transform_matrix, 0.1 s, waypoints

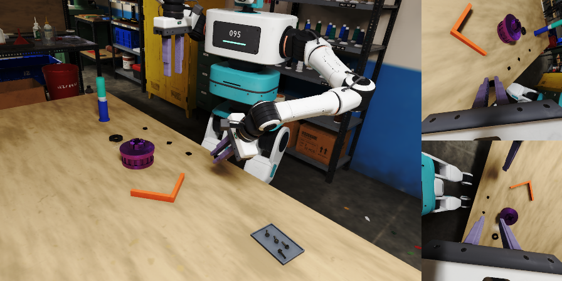R 422 -60 1072, 0 0 -100, 100 1 0, 43. L 463 161 849, -15 -62 -77, -40 -67 62, 16. Base. Camera 1177 613 1337, -74 -50 -46, -58 81 6
right matrix: -0.011 1.000 -0.002 0.422 1.000 0.011 -0.004 -0.060 -0.004 -0.002 -1.000 1.072; gripper: 0.043
left matrix: 0.906 -0.396 -0.150 0.463 -0.398 -0.674 -0.623 0.161 0.146 0.624 -0.768 0.849; gripper: 0.016
base: 0.000 0.000 0.000

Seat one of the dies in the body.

right matrix: 0.290 0.957 -0.003 0.424 0.957 -0.290 -0.003 -0.046 -0.004 -0.002 -1.000 1.061; gripper: 0.033
left matrix: 0.922 -0.357 -0.153 0.460 -0.359 -0.634 -0.685 0.139 0.148 0.686 -0.712 0.862; gripper: 0.009
